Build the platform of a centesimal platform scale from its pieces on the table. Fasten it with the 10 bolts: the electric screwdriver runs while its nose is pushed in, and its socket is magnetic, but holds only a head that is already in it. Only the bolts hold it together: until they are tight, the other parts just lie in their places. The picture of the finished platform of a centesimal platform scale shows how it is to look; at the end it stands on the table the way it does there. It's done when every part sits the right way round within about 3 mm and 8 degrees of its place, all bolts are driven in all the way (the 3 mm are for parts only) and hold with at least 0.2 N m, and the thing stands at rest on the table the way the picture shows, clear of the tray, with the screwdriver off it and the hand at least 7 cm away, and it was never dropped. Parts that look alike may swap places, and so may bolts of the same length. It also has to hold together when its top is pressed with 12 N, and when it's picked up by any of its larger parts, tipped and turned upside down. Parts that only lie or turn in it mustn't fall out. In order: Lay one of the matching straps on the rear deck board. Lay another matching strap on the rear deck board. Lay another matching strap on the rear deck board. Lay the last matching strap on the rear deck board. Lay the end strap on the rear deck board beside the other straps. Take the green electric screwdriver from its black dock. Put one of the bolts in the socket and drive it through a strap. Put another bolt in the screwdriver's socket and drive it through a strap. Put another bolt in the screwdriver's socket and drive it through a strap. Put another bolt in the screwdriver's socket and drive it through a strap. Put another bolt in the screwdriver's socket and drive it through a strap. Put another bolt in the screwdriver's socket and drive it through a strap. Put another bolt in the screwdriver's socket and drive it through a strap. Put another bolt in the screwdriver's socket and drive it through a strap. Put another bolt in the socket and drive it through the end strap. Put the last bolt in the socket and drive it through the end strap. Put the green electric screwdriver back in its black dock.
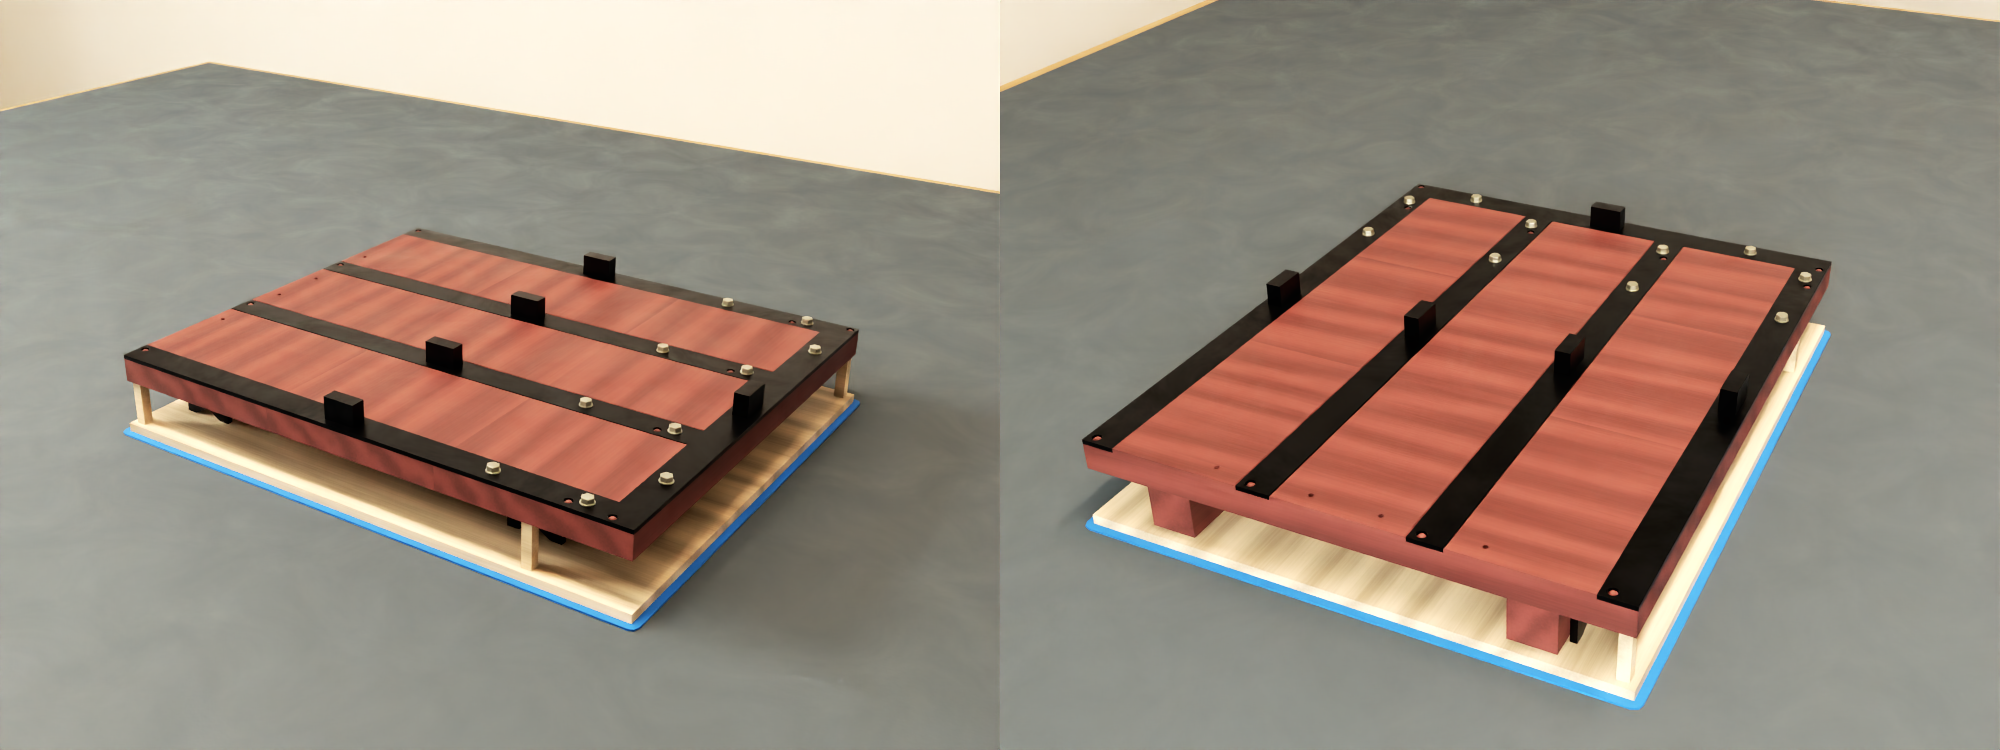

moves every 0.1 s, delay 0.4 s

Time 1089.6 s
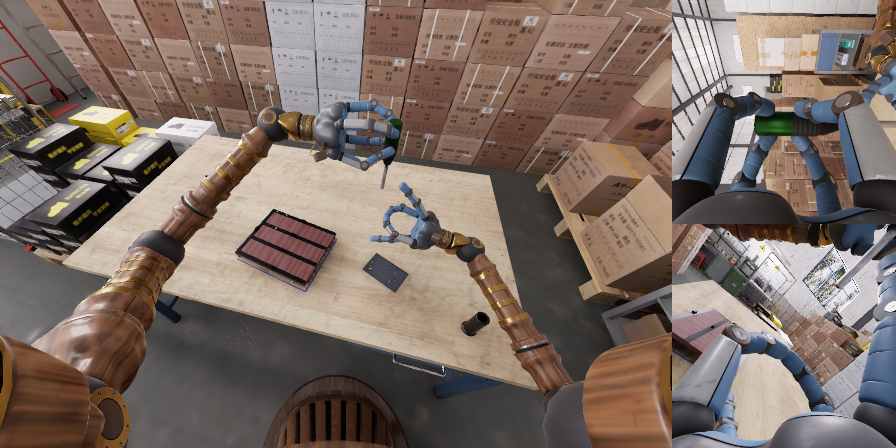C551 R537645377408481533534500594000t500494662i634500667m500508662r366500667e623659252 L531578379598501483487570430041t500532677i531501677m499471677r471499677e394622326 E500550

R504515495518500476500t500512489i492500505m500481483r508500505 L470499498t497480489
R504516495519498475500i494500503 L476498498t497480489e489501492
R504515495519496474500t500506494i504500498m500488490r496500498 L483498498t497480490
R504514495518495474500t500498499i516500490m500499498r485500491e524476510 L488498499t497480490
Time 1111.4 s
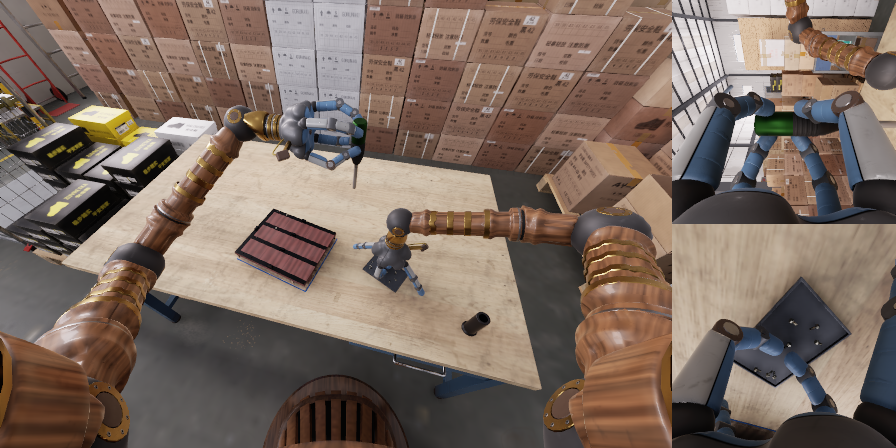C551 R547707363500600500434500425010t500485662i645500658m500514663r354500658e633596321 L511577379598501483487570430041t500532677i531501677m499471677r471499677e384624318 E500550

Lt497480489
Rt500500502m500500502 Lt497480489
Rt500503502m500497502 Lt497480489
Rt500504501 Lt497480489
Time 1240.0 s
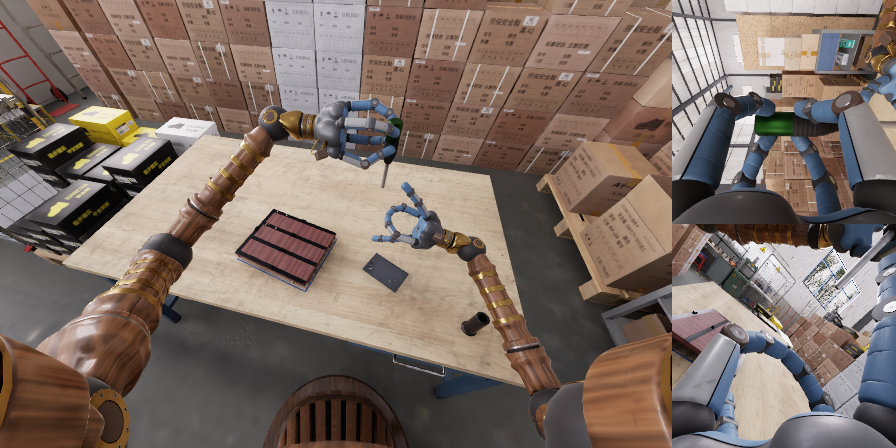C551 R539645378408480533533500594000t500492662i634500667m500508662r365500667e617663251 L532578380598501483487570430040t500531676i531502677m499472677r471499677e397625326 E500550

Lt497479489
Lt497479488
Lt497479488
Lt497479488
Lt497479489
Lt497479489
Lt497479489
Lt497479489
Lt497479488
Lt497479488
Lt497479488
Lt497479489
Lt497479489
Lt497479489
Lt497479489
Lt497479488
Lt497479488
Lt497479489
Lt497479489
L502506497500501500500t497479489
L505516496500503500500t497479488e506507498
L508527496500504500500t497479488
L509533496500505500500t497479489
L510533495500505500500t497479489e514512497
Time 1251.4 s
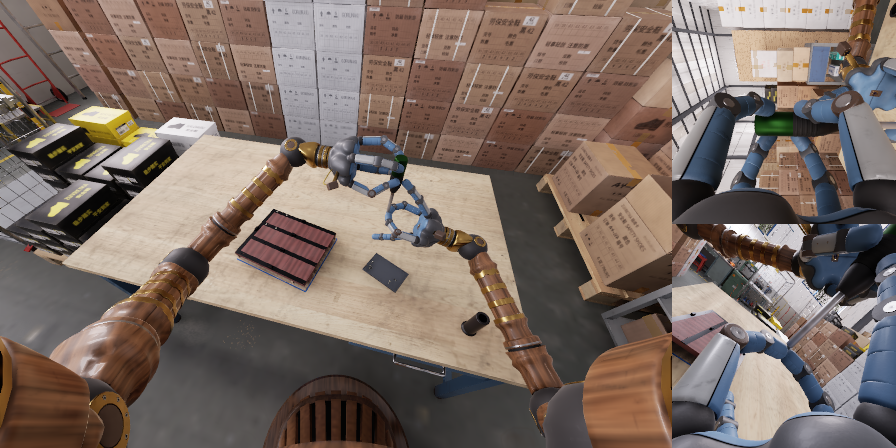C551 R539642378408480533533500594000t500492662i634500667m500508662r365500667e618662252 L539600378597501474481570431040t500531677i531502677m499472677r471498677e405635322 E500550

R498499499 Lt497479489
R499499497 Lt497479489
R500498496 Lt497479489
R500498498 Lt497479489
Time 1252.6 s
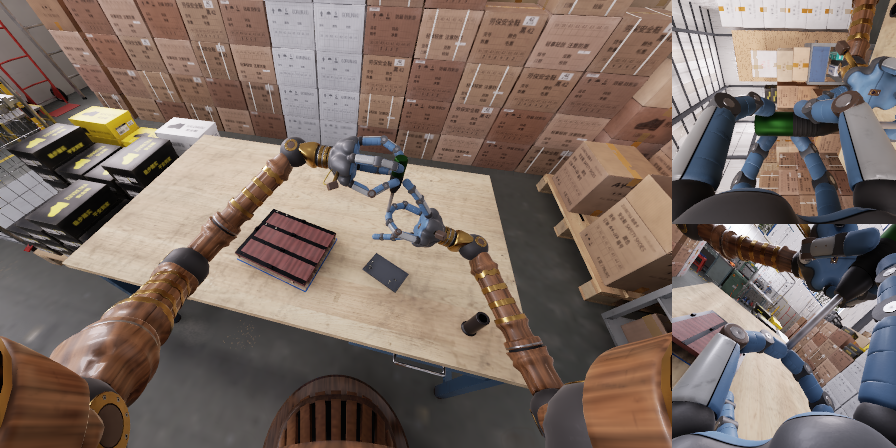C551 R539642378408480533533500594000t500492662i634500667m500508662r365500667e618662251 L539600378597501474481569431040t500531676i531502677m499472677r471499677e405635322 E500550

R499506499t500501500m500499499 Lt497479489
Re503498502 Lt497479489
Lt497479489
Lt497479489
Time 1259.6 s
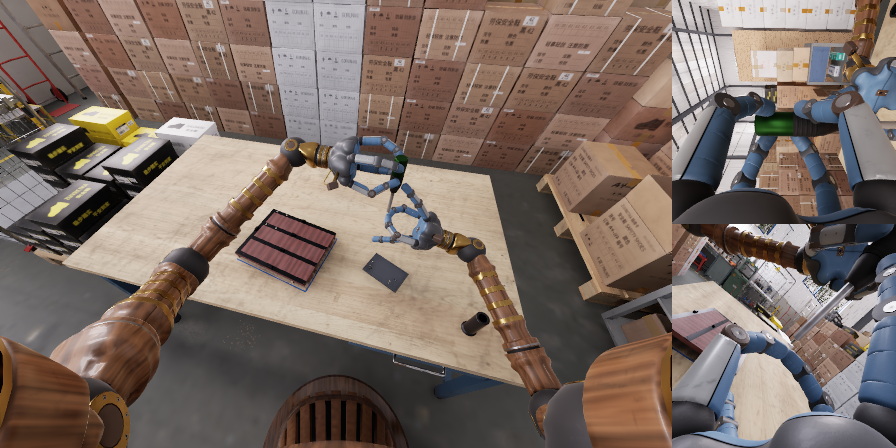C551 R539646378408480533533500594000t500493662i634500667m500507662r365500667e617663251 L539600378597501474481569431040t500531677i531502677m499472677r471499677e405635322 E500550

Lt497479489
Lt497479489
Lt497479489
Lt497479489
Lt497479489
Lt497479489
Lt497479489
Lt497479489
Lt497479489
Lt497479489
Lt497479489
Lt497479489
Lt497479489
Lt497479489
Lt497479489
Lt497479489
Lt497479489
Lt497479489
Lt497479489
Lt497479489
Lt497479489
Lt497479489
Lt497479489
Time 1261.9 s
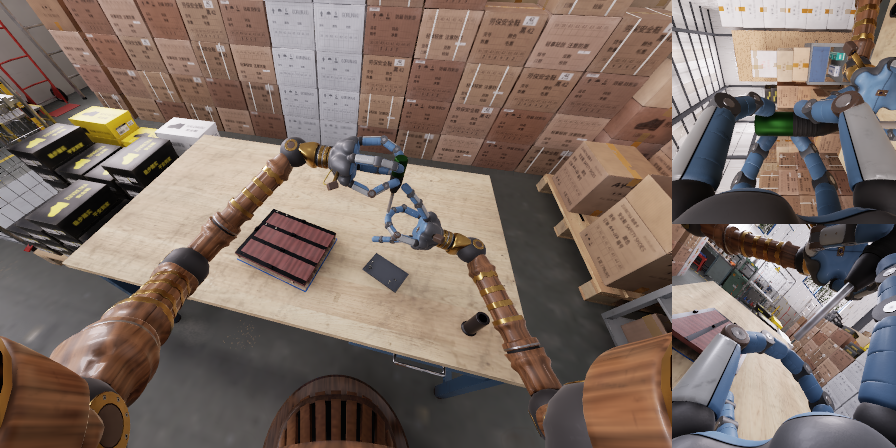C551 R539646378408480533533500594000t500493662i634500667m500507662r365500667e617663251 L539600378597501474481569431040t500531677i531502677m499472677r471499677e405635322 E500550

Lt497479489
R505501496500500499500t500505497m500493495 L492498501t497479489
R515503492501500498500t500510492i497500502m500485488r502500501 L481497504t497479489
R519507489506501491500t500510492i493500504m500484487r505500504 L469501505t497479489e486499495
R517512487513502482500t500513489i492500505m500480482r508500505 L461508505t497479489
R512515488518502477500t500510491i492500505m500483486r508500505 L455513505500499500500t497479489
R506515489519500475500t500513489i492500505m500480482r504500502e519487495 L454516505t497479489e483509483
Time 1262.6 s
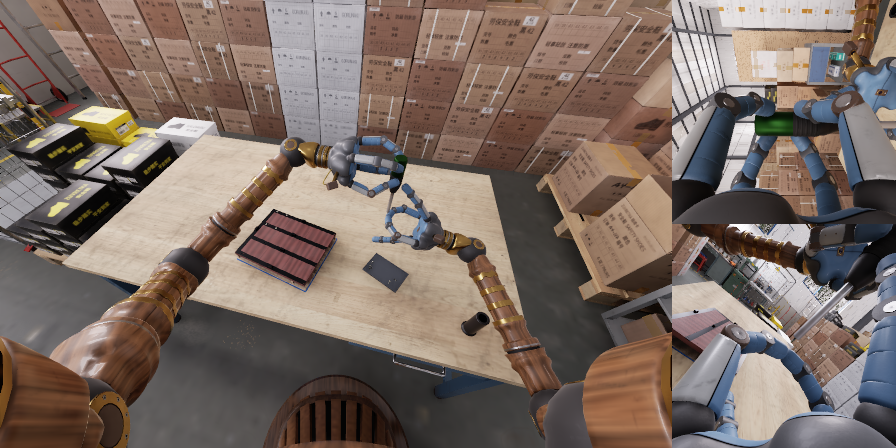C551 R540646377407481533533500594000t500493662i634500667m500507661r365500667e617663250 L538600378597501474481569431040t500531677i531502677m499472677r471499677e405635322 E500550

R502515491519498474500t500510492i491500505m500483486r506500503 L454518504500499500500t497479489
R501515492519497474500t500513489m500480482r506500503e522483501 L454519504t497479489e485506484
R500514492519495474500t500510491i499500500m500483485r502500501 L454519503t497479489
R501513491519493474500t500505496i513500492m500490493r489500493 L453519502500500500500t497479489e486504485
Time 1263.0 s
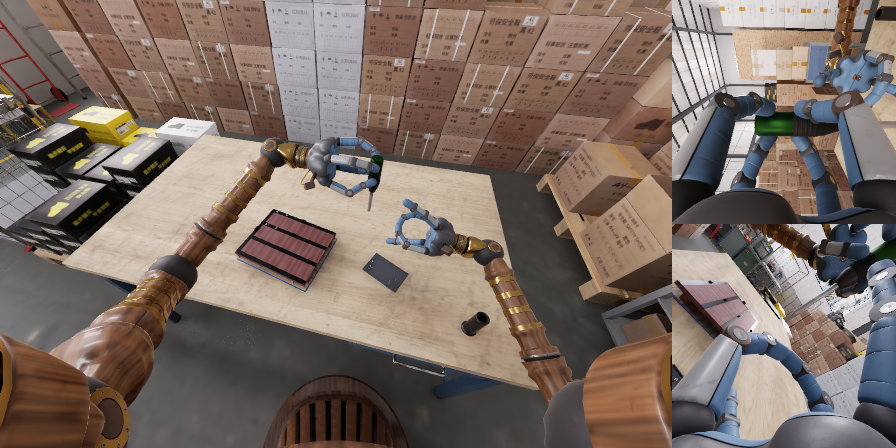C551 R547652373406496534533476591000t500495661i626500672m500506661r373500672e623660245 L522603381597501475482569430040t500531677i531502677m499472677r471499677e398637317 E500550

R501513491518491474500t500495500i523500485m500504500r482500488 L452519502t497479489
R500514492517490475500t500495502i523500485m500504502r482500488 L452519502500499500500t497479489
R500515493516488475500t500493501i516500488m500508502r486500489e522479514 L453519503t497479489e488501489
R501515492516487475500t500498501m500503501r491500493 L454520504500500501500t497479489
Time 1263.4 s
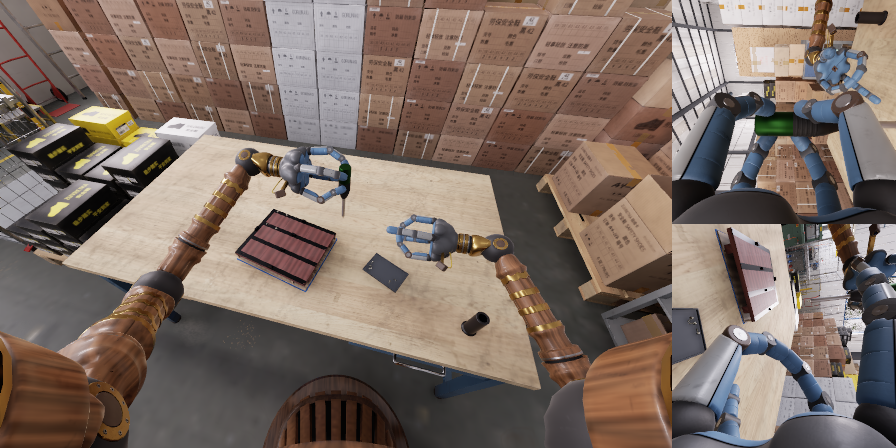C551 R549660369408523532513440579000t500495661i618500676m500505661r379500675e632653244 L502612383597501477483569430040t500531677i530502677m499472677r471499677e391641308 E500550

R501514492515485476500t500497500m500505500 L454520505500500501500t497479489
R501514492514484476500t500499500m500501500 L454520504t497479489e489496495
R500515491513482476500t500497500m500503500e519473525 L454520502500499500500t497479489
R500516491511481477500t500499500 L455521501t497479489
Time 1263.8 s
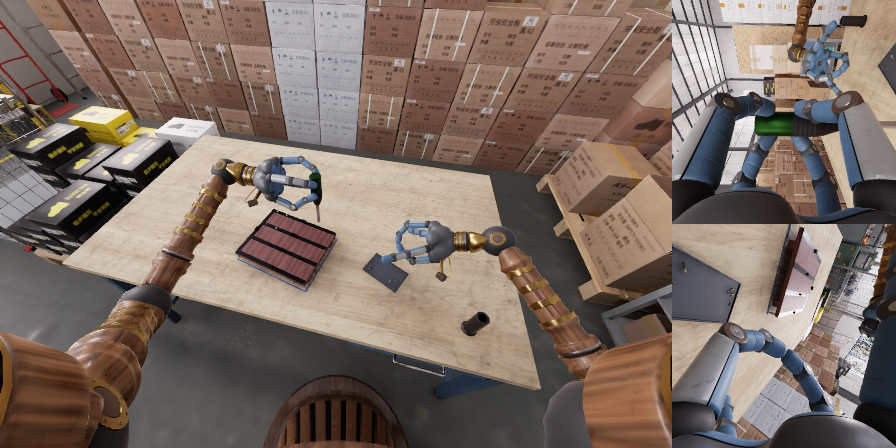C551 R550668366417549529475423558000t500489663i643500660m500509662r359500662e640645248 L481621385598500479485569430040t500531677i530502677m499472677r471499677e385644301 E500550

R501516492510480477500t500498500 L455521501t497479489
R500515492509479478500t500499500 L454520501500500501500t497479489e490490501
R500515492508478478500m500502500 L453519502501499501500t497479489
R499515492506476479500t500499500 L454520503t497479489
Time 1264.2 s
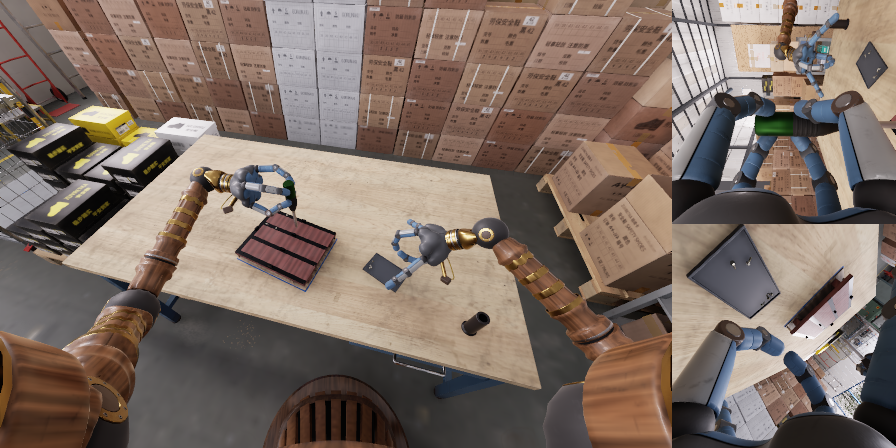C551 R551676362435573523432431525008t500486663i646500657m500513662r354500657e650632258 L458631387598500481486569429040t500531677i530502677m499472677r471499677e380643296 E500550

R499515491504475479500 L463523503500500501500t497479489
R500515492503475480500t500499500 L475526501500499501500t497479489e498491509
R500516494502475481500 L488524499t497479489
R500516495500475482500 L496518498t497479489
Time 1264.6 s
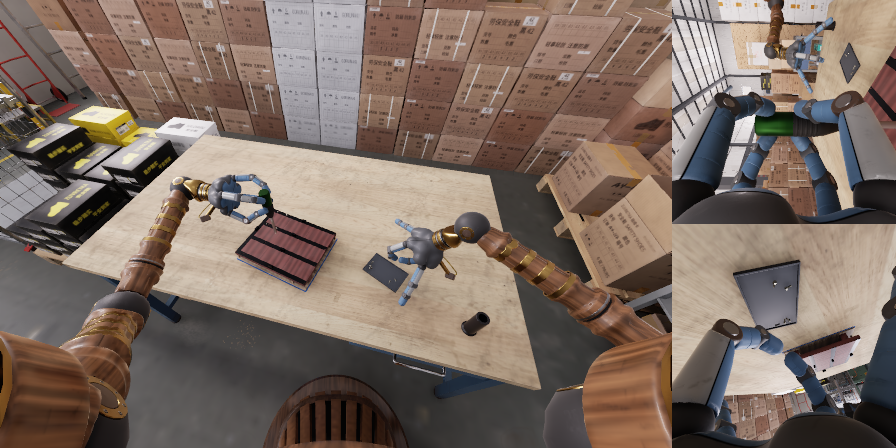C551 R552684359453587517412454494011t500485663i646500657m500515662r354500657e653623269 L440639388598500482487569429040t500531677i530502677m499472677r471499677e376641296 E500550

R500515496499477483500 L500510498t497479489
R500513499498480486500 Lt497479489
R499509499497484490500 L500499499500500500500t497479489
R500507499498489493500 Lt497479489
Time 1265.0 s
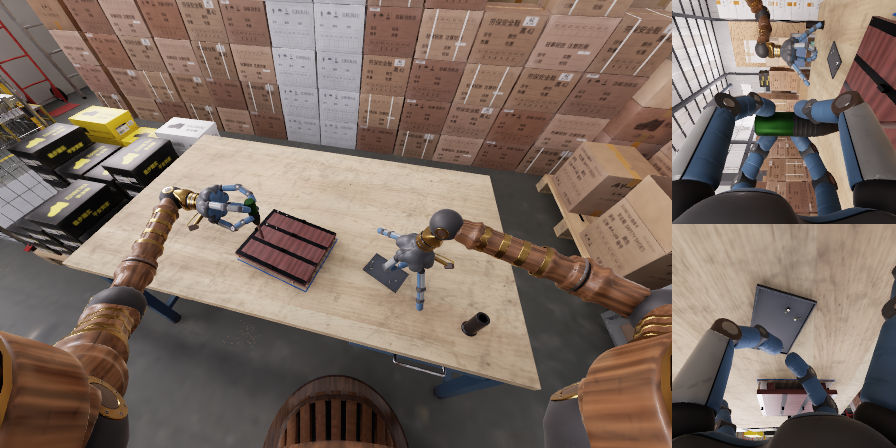C551 R553693356480598507413485452013t500484663i646500657m500516662r354500657e651609293 L427652388599501483487570429040t500531677i530502677m499472677r471499677e376638298 E500550

R500504498499494496500 Lt497479489
R500501499 Lt497479489
Lt497479489
Lt497479489
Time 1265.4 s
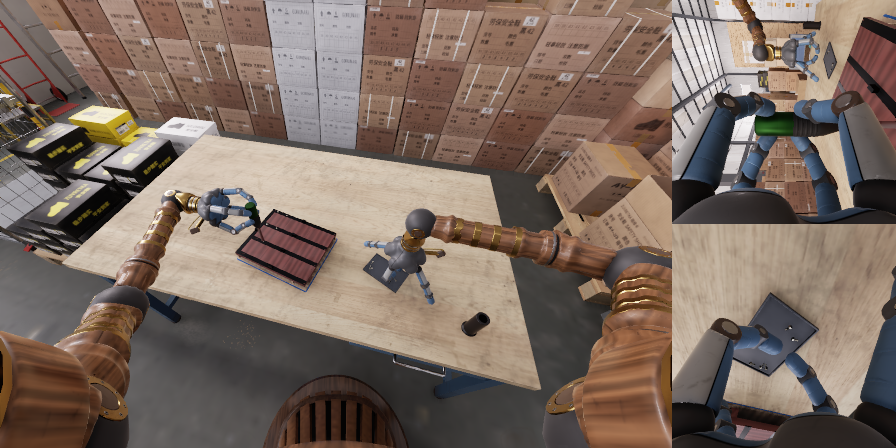C551 R553698355498600500429499429013t500484663i646500657m500516662r354500657e644603307 L427654388599501483487569429040t500531677i530502677m499472677r471499677e377639298 E500550

Lt497479489
Lt497479489
Lt497479489
Lt497479489
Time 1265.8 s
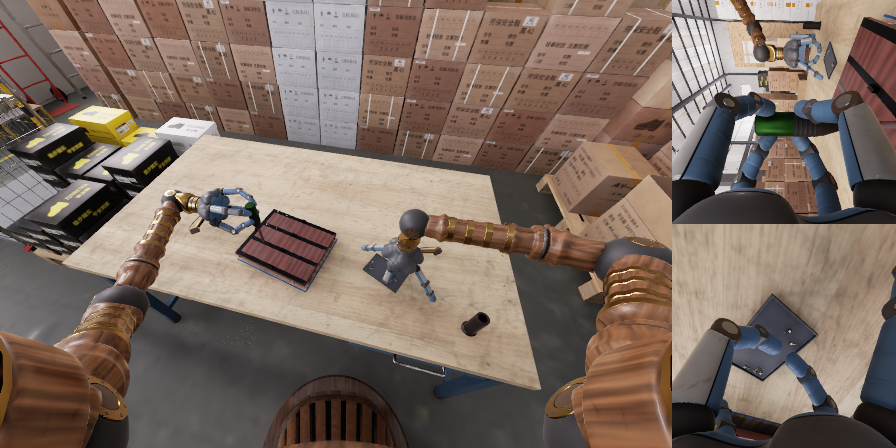C551 R553699355500600500431500427013t500484663i646500657m500516662r354500657e643603308 L427654388599501483487569429040t500531677i530502677m499472677r471499677e377639298 E500550

Lt497479489
Lt497479489
Lt497479489
Lt497479489
Lt497479489
Lt497479489
Lt497479489
Lt497479489
Lt497479489
Lt497479489
Lt497479489
Lt497479489i469480481
Lt497479489
Lt497479489
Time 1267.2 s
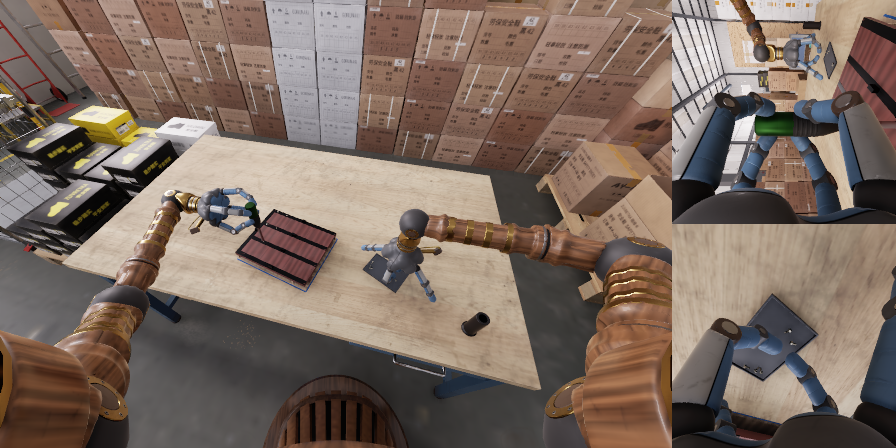C551 R553699355500600500431500427013t500484663i646500657m500516662r354500657e643603308 L427654388599501483487569429040t500531677i530502677m499472677r471499677e377638298 E500550

Lt497479489
Lt497479489
Lt497479489
Lt497479489
Lt497479489
Lt497479489
Lt497479489
Lt497479489
Lt497479489
Lt497479489
Lt497479489
Lt497479489
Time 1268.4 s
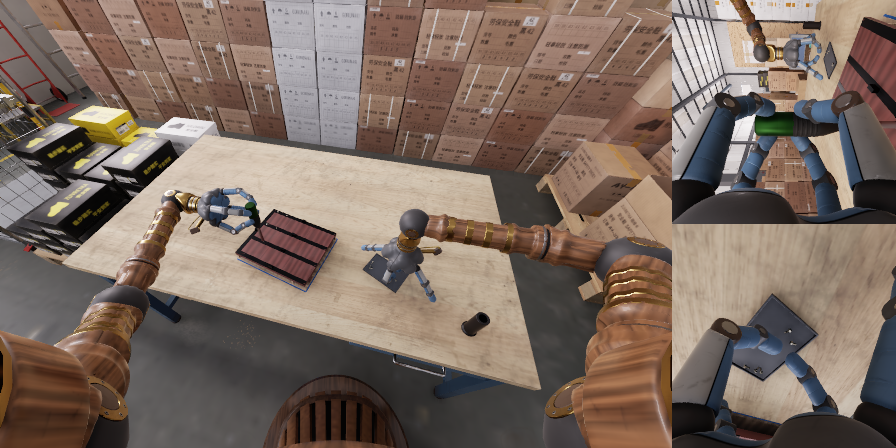C551 R553699355500600500431500427013t500484663i646500657m500516662r354500657e643603308 L427654388599501483487569429040t500531677i530502677m499472677r471499677e377638298 E500550

Lt497479489
Lt497479489
Lt497479489
Lt497479489
Lt497479489
Lt497479489
Lt497479489
Lt497479489
Lt497479489
Lt497479489
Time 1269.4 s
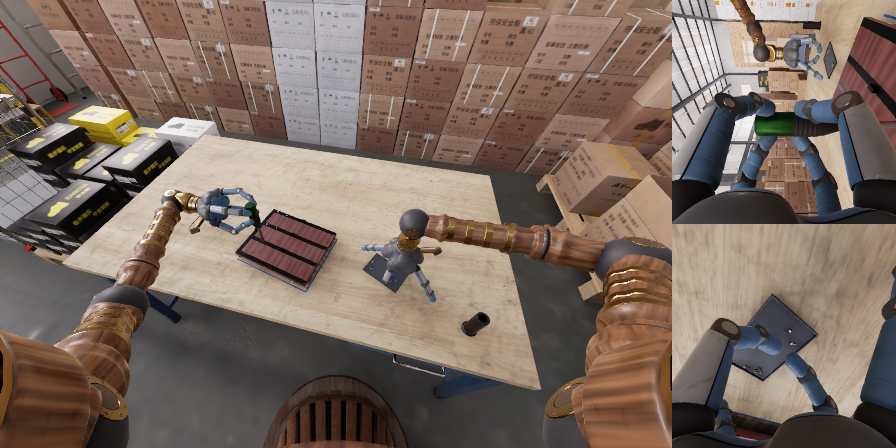C551 R553699355500600500431500427013t500484663i646500657m500516662r354500657e643603308 L427654388599501483487569429040t500531677i530502677m499472677r471499677e377638298 E500550

Lt497479489
Lt497479489
Lt497479489
Lt497479489
R501501498 Lt497479489
R503507497500502500500 Lt497479489
R505513495500503500500 Lt497479489
R505516494500503500500e500507497 Lt497479489
R504516495501503500500 Lt497479489
R503512497 Lt497479489
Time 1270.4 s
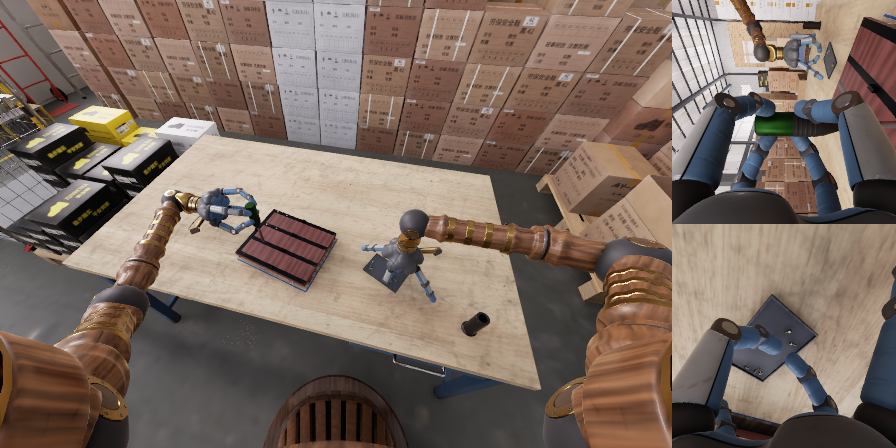C551 R554700355500600500431500428013t500484663i646500657m500516662r354500657e643603308 L427654388599501483487569429040t500531677i530502677m499472677r471499677e377638298 E500550

R501508498 Lt497479489
R500504499 Lt497479489
Lt497479489
R501500499 Lt497479489
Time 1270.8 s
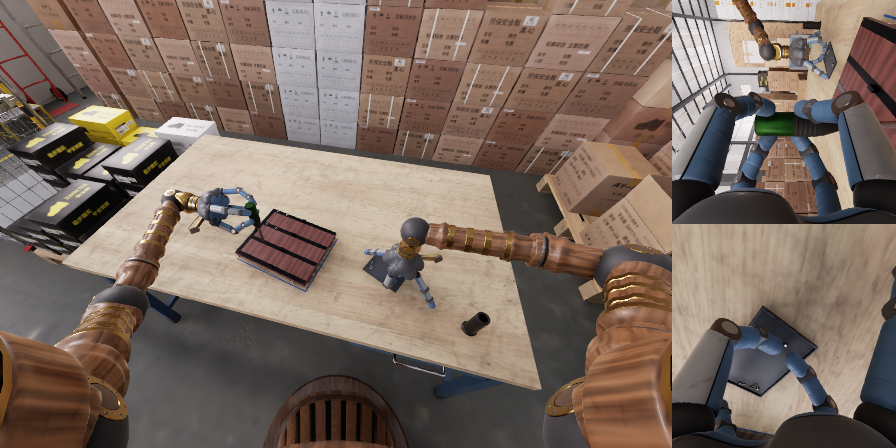C551 R555707353500600500428500431013t500484663i646500657m500516662r354500657e644607305 L427653388599501483487569429040t500531677i530502677m499472677r471499677e376638298 E500550

Rt500504500m500497500 Lt497479489
Rt500505500m500496500 Lt497479489
Rt500505500m500496500 Lt497479489
Rt500505500m500495500 Lt497479489
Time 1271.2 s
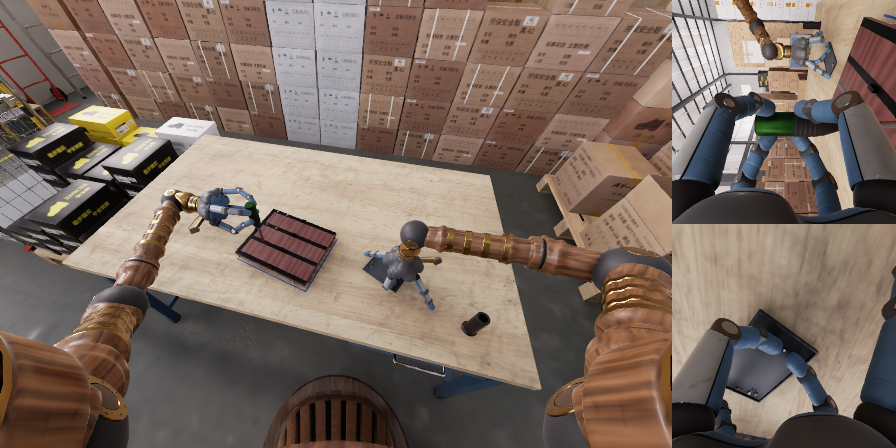C551 R555708353500600500428500431013t500484663i646500657m500516662r354500657e643607305 L427653388599501483487569429040t500531677i530502677m499472677r471499677e376638298 E500550

Rt500505500m500495500 Lt497479489
Rt500505500m500495500 Lt497479489
Rt500500499m500499499 Lt497479489
Rt500501498i496500503m500497497r503500502 Lt497479489
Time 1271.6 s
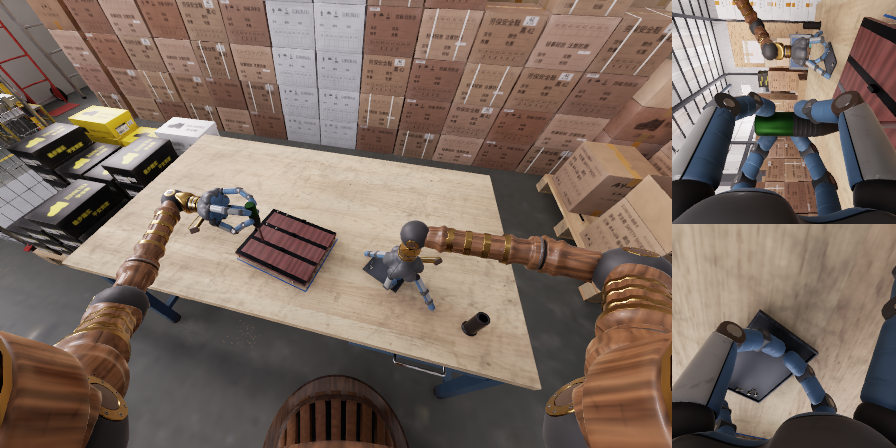C551 R556708353500600500428500431003t500490663i646500657m500512663r354500657e643607305 L427653388599501483487569429040t500531677i530502677m499472677r471499677e376638298 E500550

Ri493500506r504500504 Lt497479489
Rt500503499i493500506m500496498r506500505 Lt497479489
R500499499i494500505r507500506 Lt497479489
Ri495500504r505500504 Lt497479489
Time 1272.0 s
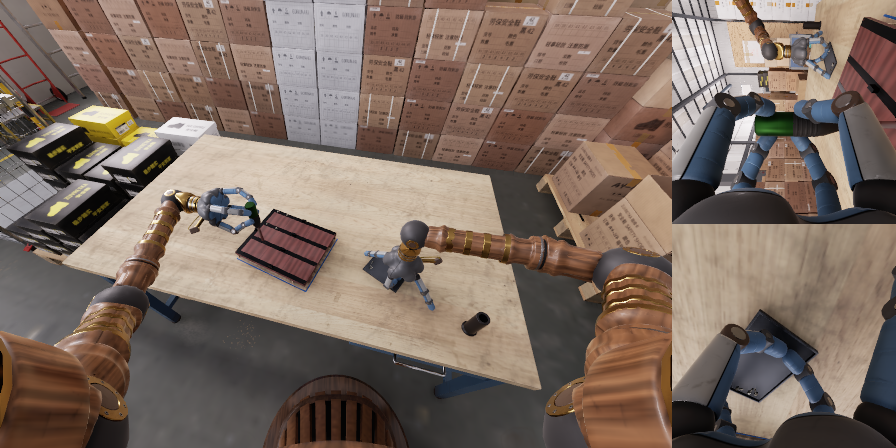C551 R556708353500600500428500431000t500491663i646500658m500511664r354500657e643607305 L427653388599501483487569429040t500531677i530502677m499472677r471499677e376638298 E500550

R500499499t500502498i496500503m500496497r504500503 Lt497479489
R500497499 Lt497479489
R501494499i498500501r502500501 Lt497479489
R501493499r502500501 Lt497479489
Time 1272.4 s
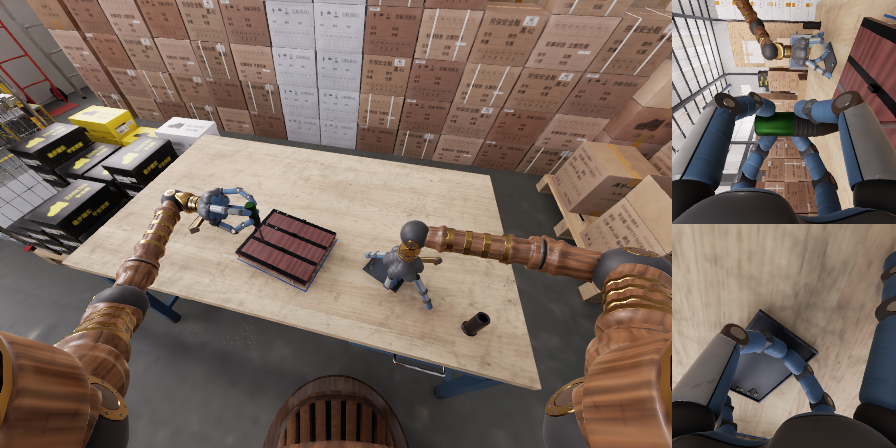C551 R555708353500600500428500431000t500491664i638500664m500511664r361500664e643607305 L427653388599501483487569429040t500531677i530502677m499472677r471499677e376638298 E500550

R500493499 Lt497479489
R500492499 Lt497479489
R500492499 Lt497479489
R500495499 Lt497479489
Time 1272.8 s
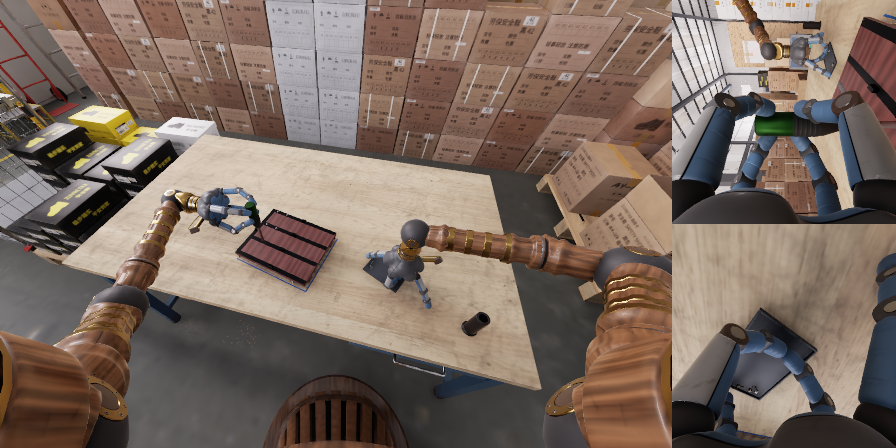C551 R556706353500600500428500431000t500491663i634500667m500510664r365500666e644607305 L427653388599501483487569429040t500531677i530502677m499472677r471499677e376638298 E500550

Lt497479489
Lt497479489
Lt497479489
Lt497479489
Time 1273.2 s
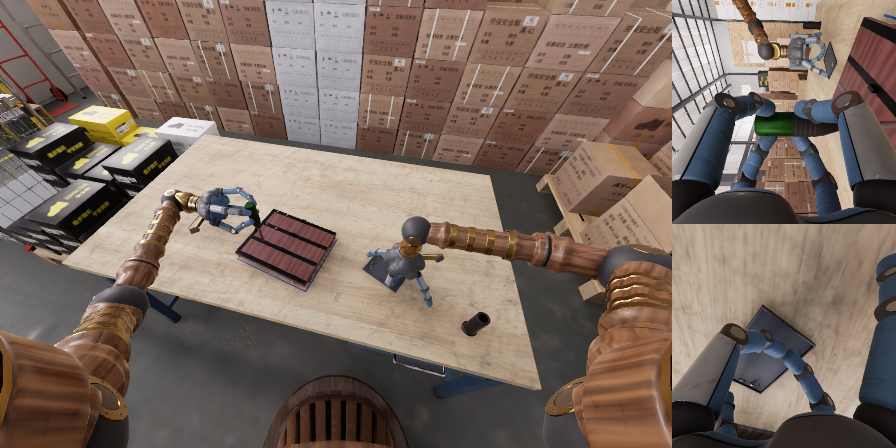C551 R555703353500600501428500431000t500491663i634500667m500510664r366500667e644605305 L427653388599501483487569429040t500531677i530502677m499472677r471499677e376638298 E500550

Lt497479489
Lt497479489
R501499499 Lt497479489
Lt497479489
Lt497479489
Lt497479489
Lt497479489
Lt497479489
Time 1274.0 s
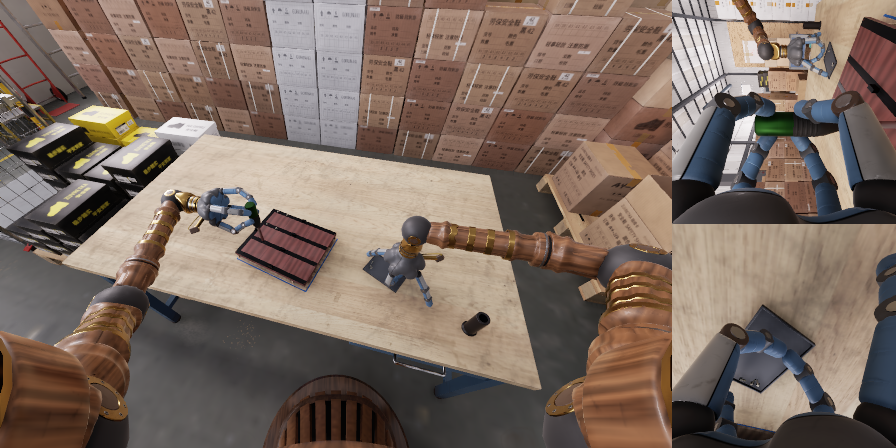C551 R556703353500600500428500431000t500491663i634500667m500510664r366500667e644605305 L427653388599501483487569429040t500531677i530502677m499472677r471499677e376638298 E500550

Lt497479489
Lt497479489
Lt497479489
Lt497479489
Lt497479489
Lt497479489
Lt497479489
Lt497479489
Lt497479489
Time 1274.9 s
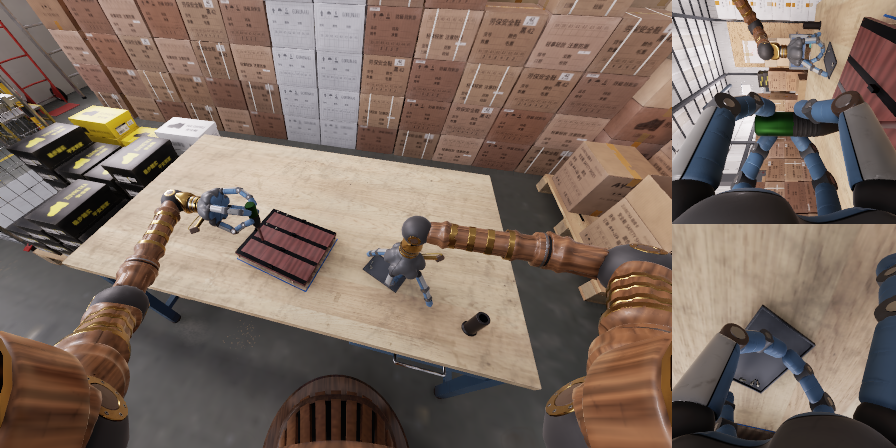C551 R556703353500600500428500431000t500491663i634500667m500510664r366500667e644605305 L427653388599501483487569429040t500531677i530502677m499472677r471499677e376638298 E500550

Lt497479489
Lt497479489
Lt497479489
Lt497479489
Lt497479489
R500500500500502500500 Lt497479489
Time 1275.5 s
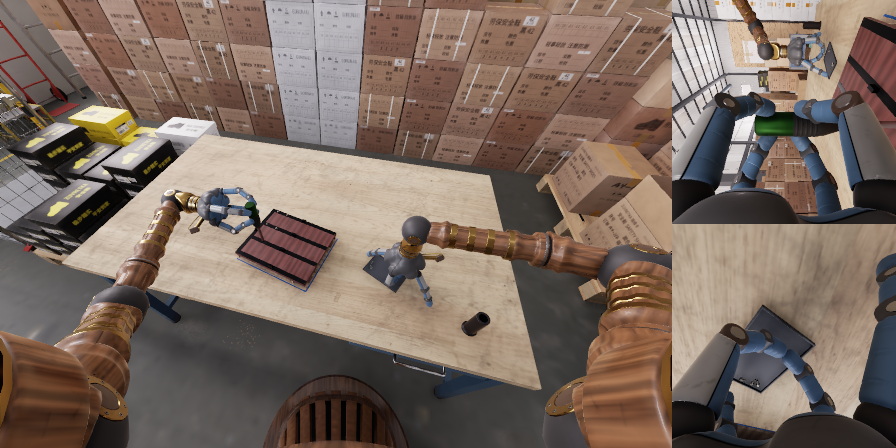C551 R556703353500600500428500431000t500491663i634500667m500510664r366500667e644605305 L427653388599501483487569429040t500531677i530502677m499472677r471499677e376638298 E500550

R497502504500508500500 Lt497479489
R495505507500514500500 Lt497479489
R494507509500516500500 Lt497479489
R495507508500514500500 Lt497479489
R497507504500509500500 Lt497479489
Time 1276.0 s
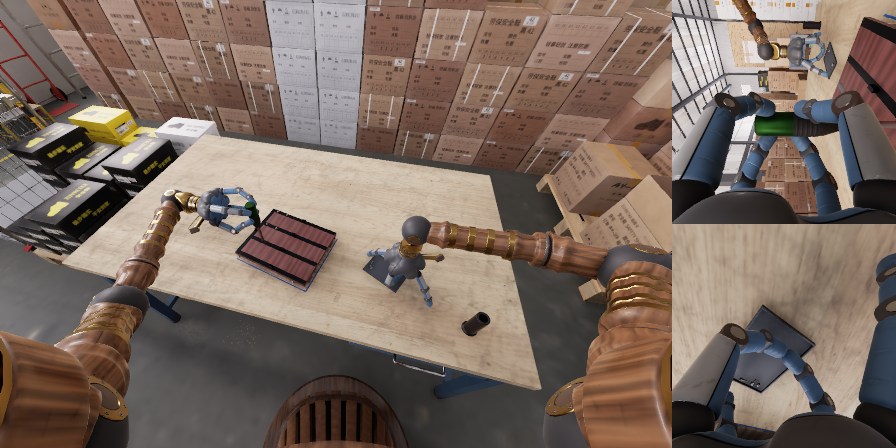C551 R556703353500600500427500432000t500491663i634500667m500510664r366500667e644605305 L427653388599501483487569429040t500531677i530502677m499472677r471499677e376638298 E500550

R500507501 L501498498t497479489
Lt497479489
Rt500501499m500497498 Lt497479489
Rm500499500 Lt497479489
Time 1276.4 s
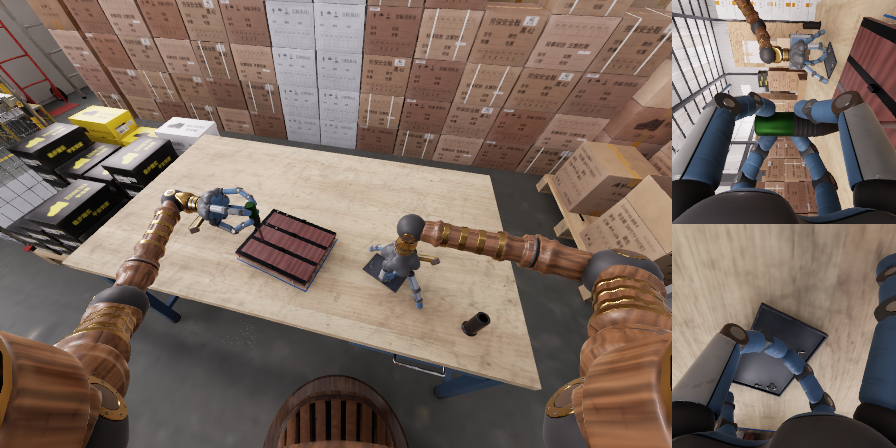C551 R553706357500600500414500449000t500491663i634500667m500510664r366500667e641611306 L427653388599501483487569429040t500531677i530502677m499472677r471499677e376638298 E500550

Rt500499500m500501500 Lt497479489
Rt500498500m500502500 Lt497479489
Rt500497500m500503500 Lt497479489
Rt500497500m500503500 Lt497479489
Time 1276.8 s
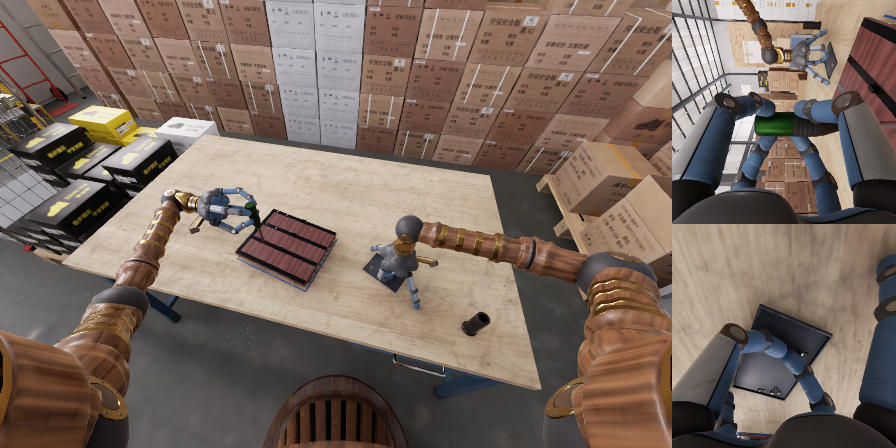C551 R553708358500600500412500452000t500491663i634500667m500510663r366500667e640613306 L427653388599501483487569429040t500531677i530502677m499472677r471499677e376639298 E500550

Rt500496500i505500496m500503500r495500496 Lt497479489
Ri508500494r492500494 Lt497479489
Ri509500493r491500493 Lt497479489
Ri507500495r493500495 Lt497479489
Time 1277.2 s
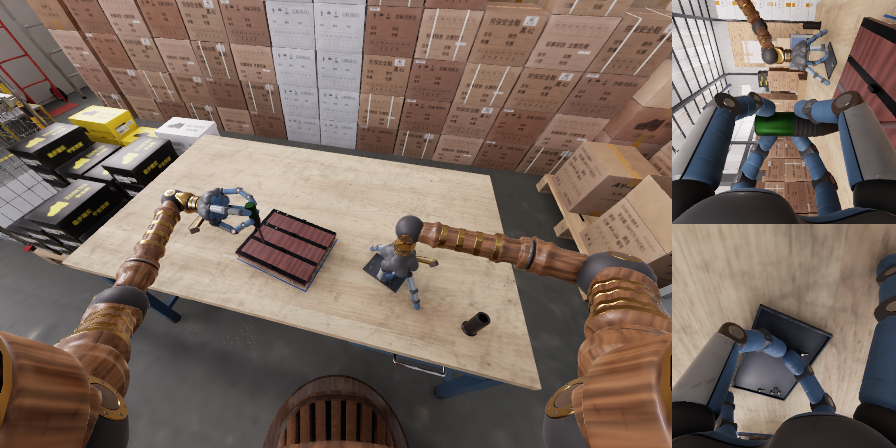C551 R553708357500600500412500452003t500489663i634500667m500512663r366500667e640613306 L427653388599501483487569429040t500531677i530502677m499472677r471499677e376639298 E500550

Ri504500496 Lt497479489
Ri502500498r498500498 Lt497479489
R500498499 Lt497479489
R500494499 Lt497479489
